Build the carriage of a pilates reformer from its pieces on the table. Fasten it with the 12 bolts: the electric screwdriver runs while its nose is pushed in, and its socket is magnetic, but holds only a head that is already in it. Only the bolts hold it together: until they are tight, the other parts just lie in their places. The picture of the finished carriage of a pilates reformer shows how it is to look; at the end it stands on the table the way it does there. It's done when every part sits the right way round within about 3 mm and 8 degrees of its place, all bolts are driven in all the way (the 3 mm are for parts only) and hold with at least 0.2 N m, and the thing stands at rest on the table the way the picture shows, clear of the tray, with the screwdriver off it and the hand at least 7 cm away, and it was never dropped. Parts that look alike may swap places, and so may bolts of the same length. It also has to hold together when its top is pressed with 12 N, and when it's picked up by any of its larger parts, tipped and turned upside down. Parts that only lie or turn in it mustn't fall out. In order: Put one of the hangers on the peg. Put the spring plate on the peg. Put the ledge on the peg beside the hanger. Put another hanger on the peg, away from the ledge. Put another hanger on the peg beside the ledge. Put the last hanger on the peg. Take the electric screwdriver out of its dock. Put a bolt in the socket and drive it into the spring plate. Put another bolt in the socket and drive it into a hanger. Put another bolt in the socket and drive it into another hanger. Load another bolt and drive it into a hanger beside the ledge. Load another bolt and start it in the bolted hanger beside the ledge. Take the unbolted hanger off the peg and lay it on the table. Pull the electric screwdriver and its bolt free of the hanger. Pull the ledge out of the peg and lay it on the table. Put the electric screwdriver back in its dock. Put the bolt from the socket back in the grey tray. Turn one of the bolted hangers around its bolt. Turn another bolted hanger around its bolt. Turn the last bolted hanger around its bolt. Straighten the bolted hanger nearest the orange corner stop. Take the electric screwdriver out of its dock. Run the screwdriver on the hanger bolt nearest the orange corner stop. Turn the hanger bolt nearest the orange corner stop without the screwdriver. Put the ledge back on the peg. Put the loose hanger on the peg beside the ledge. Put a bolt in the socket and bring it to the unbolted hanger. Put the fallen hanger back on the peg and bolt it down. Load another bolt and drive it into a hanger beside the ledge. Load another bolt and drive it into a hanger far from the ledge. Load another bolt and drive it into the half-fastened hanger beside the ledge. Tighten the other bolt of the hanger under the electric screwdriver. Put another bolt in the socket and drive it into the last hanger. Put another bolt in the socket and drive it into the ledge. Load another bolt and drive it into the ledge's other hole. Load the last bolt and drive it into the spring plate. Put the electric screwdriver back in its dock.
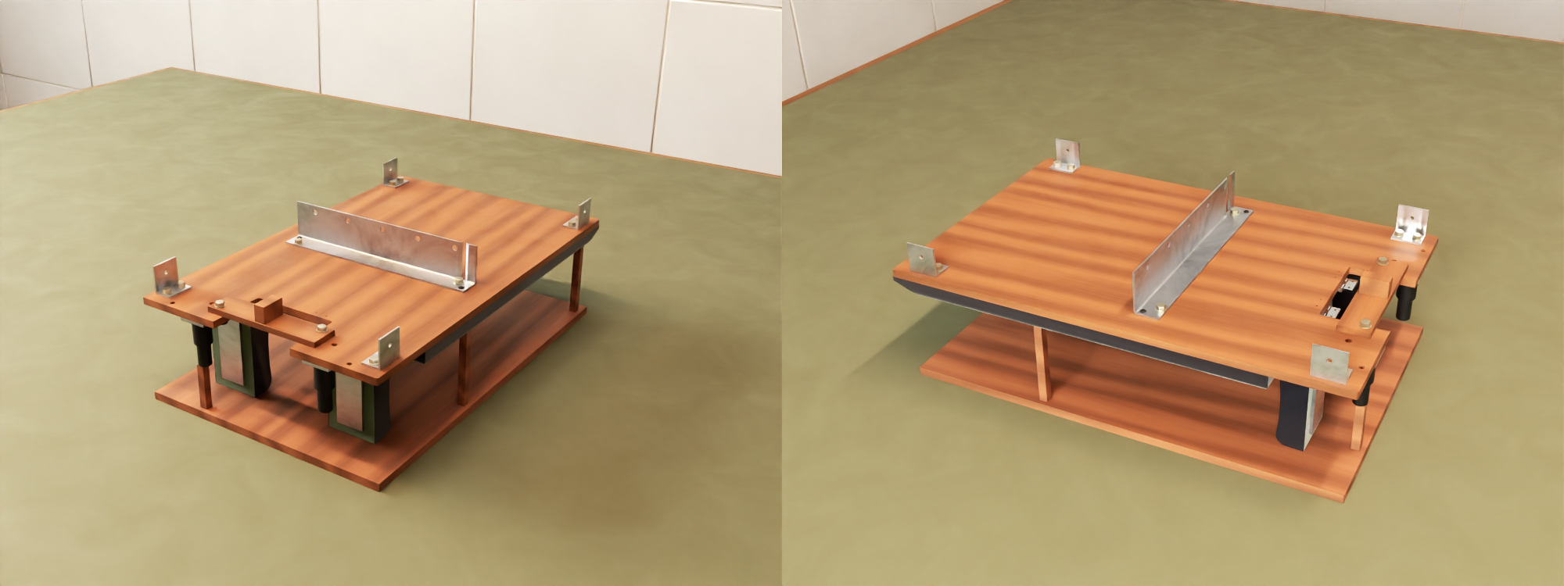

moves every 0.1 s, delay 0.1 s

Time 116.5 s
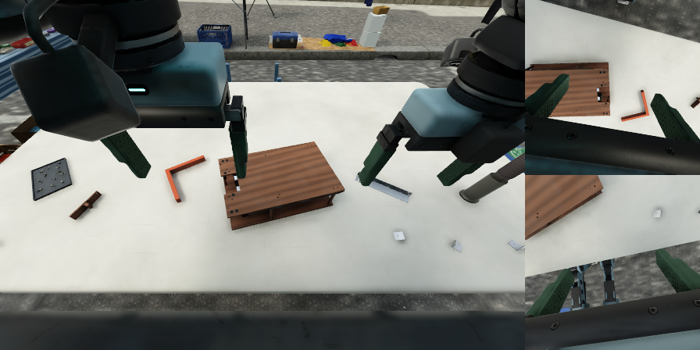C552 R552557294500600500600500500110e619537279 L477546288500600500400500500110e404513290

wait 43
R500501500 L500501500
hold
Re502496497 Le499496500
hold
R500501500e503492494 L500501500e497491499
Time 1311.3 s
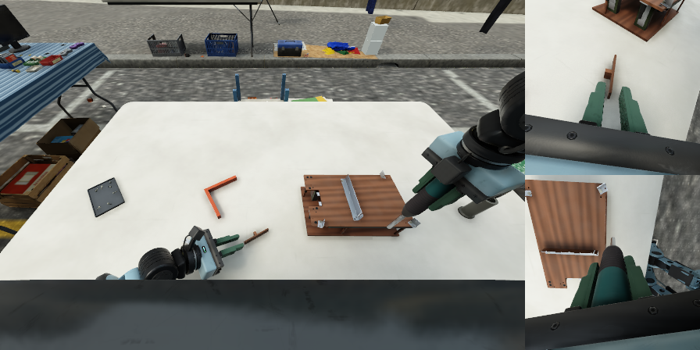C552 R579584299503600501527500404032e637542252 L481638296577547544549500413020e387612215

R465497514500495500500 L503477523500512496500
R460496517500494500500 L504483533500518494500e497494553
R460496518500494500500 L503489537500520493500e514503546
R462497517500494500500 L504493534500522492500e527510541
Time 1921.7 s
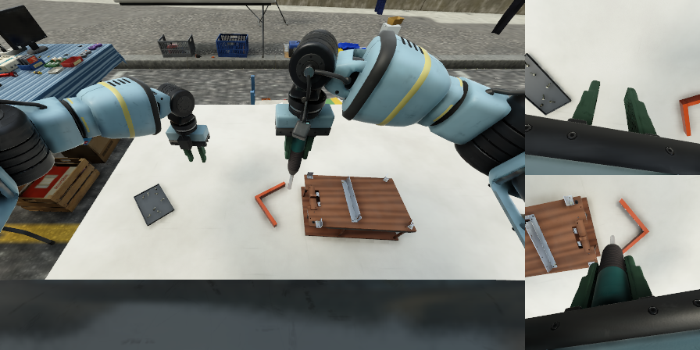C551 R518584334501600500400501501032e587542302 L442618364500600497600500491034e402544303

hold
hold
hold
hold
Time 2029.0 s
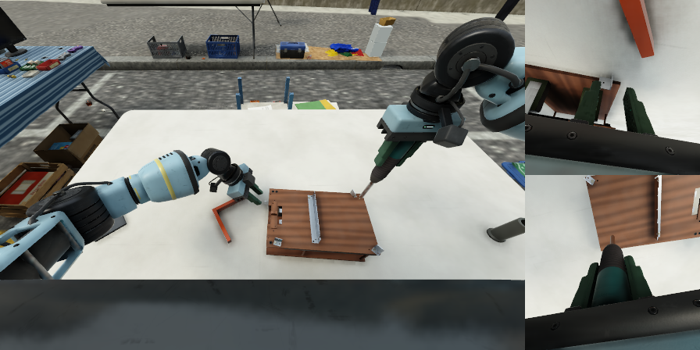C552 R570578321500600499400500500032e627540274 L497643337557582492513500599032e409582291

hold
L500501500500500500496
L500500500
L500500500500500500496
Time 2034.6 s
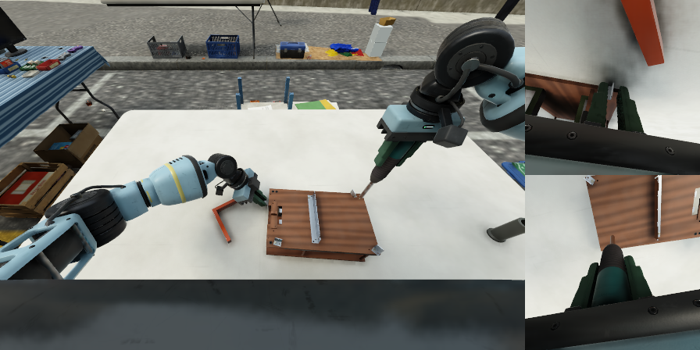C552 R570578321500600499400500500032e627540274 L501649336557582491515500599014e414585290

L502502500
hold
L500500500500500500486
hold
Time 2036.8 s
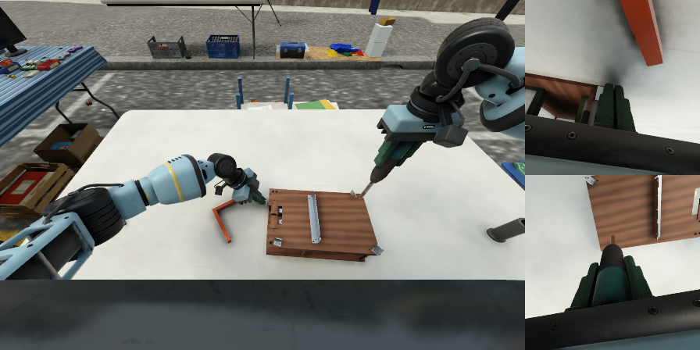C552 R570578321500600499400500500032e627540274 L497644337557582491515500599001e410582291

L463483494
L456488490500500500500
L453494486e460491481
L453498483
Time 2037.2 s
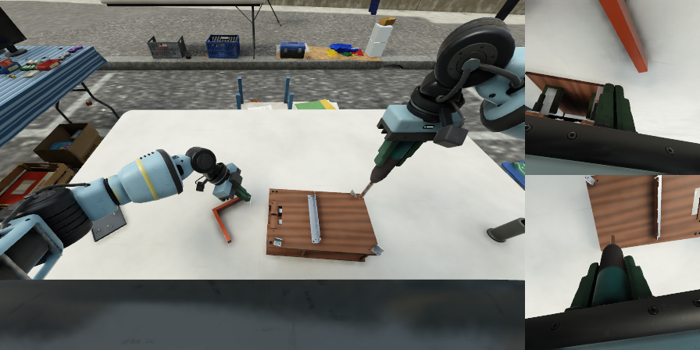C552 R569578321500600499400500500032e627540274 L479639333557582492515500599001e394579284

L453498483
L452500482
L452500483
L453501482
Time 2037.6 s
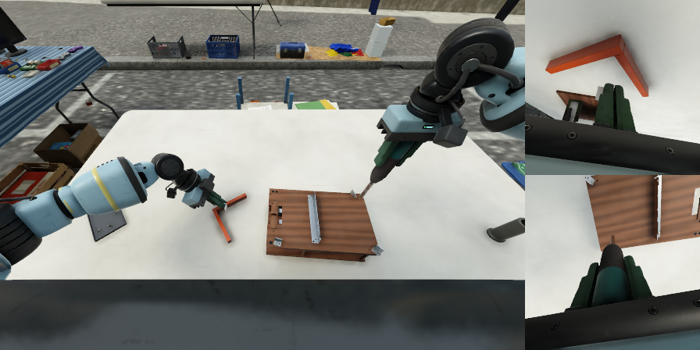C552 R570578321500600499400500500032e627540274 L461639326557582492515500599001e378576273

L454500483e472486474
L455502483
L457505485
L468512489
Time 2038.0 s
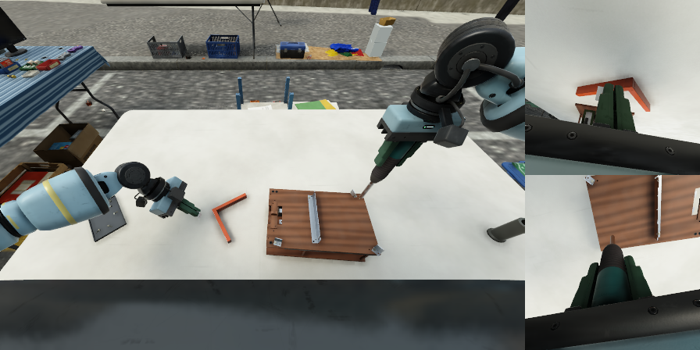C552 R570578321500600499400500500032e627540274 L442639319557582492515500599001e368570261

L480519493
L491518497
L497512499
L500507500
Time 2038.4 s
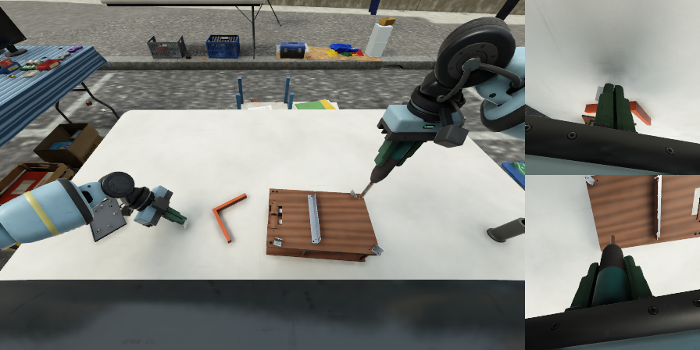C552 R570578321500600499400500500032e628540274 L434646317557582491515500599001e367572259

L500504500
hold
hold
hold
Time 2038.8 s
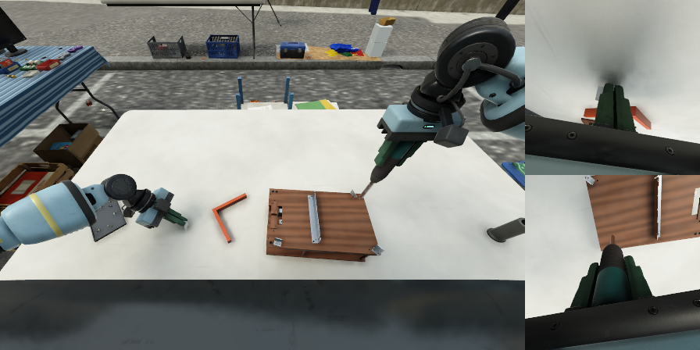C552 R570578321500600499400500500032e627540274 L434647317557582491515500599001e367572259

hold
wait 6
L500501500
hold
L500502500
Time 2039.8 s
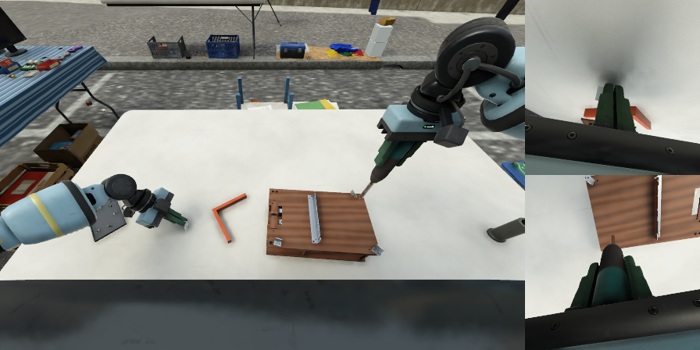C552 R570578321500600499400500500032e627540274 L434647317557582491515500599001e367573259

hold
L500502499
hold
L499501500
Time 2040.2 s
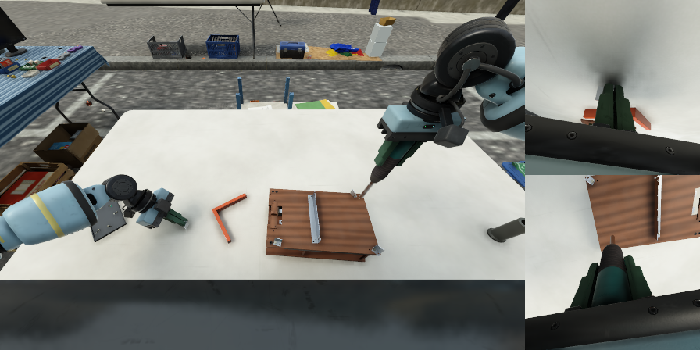C552 R570578321500600499400500500032e627540274 L434648316557582491515500599001e368573259

L499501501
L500502500
L500502500
hold
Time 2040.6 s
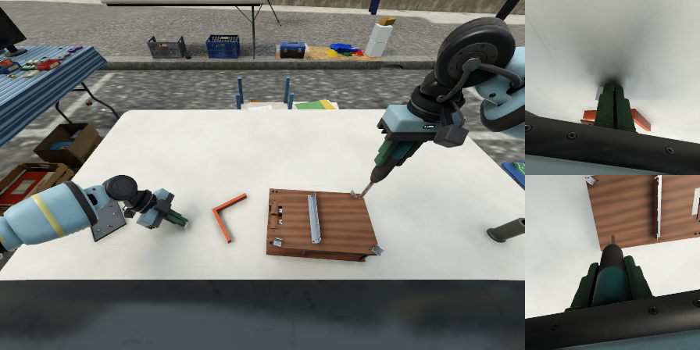C552 R570578321500600499400500500032e627540274 L434649317557582491515500599001e368573259

L500501500
hold
L500502500
hold
L500500500
hold
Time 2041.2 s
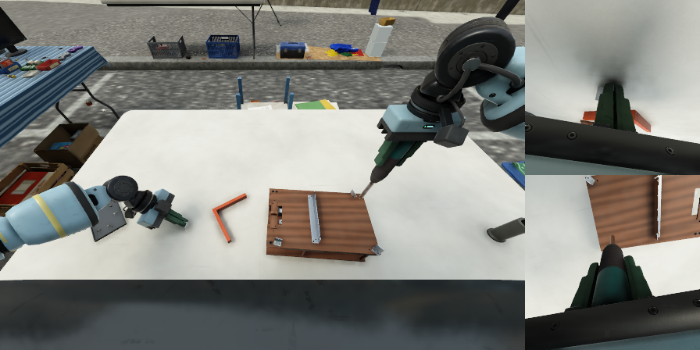C552 R570578321500600499400500500032e627540274 L434649317557582491515500599001e368573259

hold
hold
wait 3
L500500500500500500515
hold
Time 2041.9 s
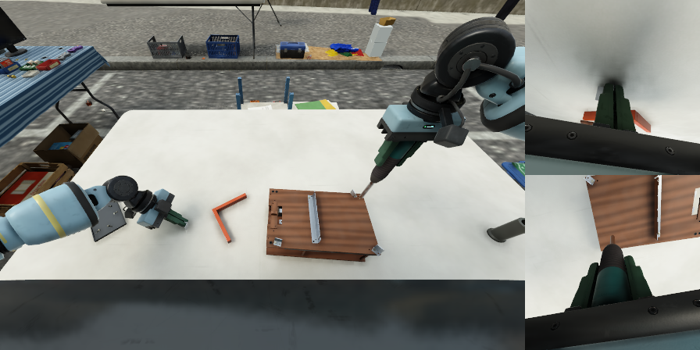C552 R570578321500600499400500500032e627540274 L434649317557582491515500599012e368573259

hold
hold
hold
L498498500
L496495500
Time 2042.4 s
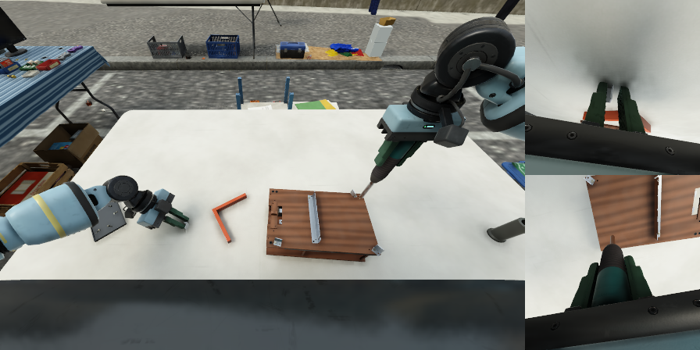C552 R570578321500600499400500500032e627540274 L433649317557582491515500599016e368573259

L493489500
L490486501
L488484502
L489485501
